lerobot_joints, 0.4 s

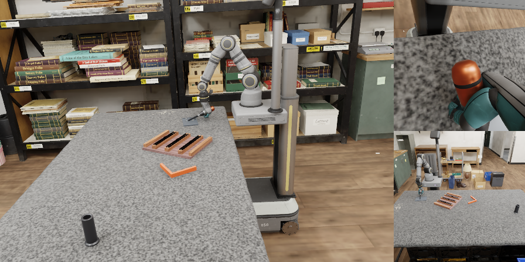R joints 17 24 5 129 -3 31 -129, 351 -89 21, 24 -50 -83, -42 71 -56, 0, tips 12 27 101, 17 35 103, 4 36 101. Torso joints 512. Base. Camera 358 2042 743, 3 -93 -36, -100 -1 -6
{"j1.pos": 17.1, "j2.pos": 24.3, "j3.pos": 5.3, "j4.pos": 129.0, "j5.pos": -2.7, "j6.pos": 30.6, "j7.pos": -128.9, "grip.pos": 0, "thumb_x.pos": 11.8, "thumb_y.pos": 27.5, "thumb_z.pos": 100.9, "index_x.pos": 17.2, "index_y.pos": 34.6, "index_z.pos": 102.5, "middle_x.pos": 4.0, "middle_y.pos": 36.2, "middle_z.pos": 100.9, "t1.pos": 511.9, "forward.pos": 0.0, "left.pos": 0.0, "turn_left.pos": 0.0}

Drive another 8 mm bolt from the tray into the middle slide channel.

{"j1.pos": 17.1, "j2.pos": 24.2, "j3.pos": 5.4, "j4.pos": 129.0, "j5.pos": -2.6, "j6.pos": 30.8, "j7.pos": -128.9, "grip.pos": 0, "thumb_x.pos": 14.3, "thumb_y.pos": 37.4, "thumb_z.pos": 98.2, "index_x.pos": 14.0, "index_y.pos": 19.2, "index_z.pos": 92.9, "middle_x.pos": 4.0, "middle_y.pos": 36.0, "middle_z.pos": 100.8, "t1.pos": 512.0, "forward.pos": 0.0, "left.pos": 0.0, "turn_left.pos": 0.0}
